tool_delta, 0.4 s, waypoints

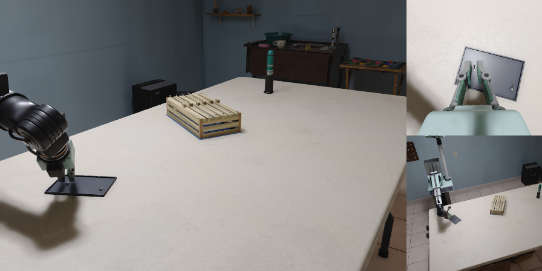R -343 418 852, -12 77 63, 98 0 18, 11. Base. Camera 449, 0 35 94, 100 1 0

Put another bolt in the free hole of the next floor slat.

R495500507 B500500500
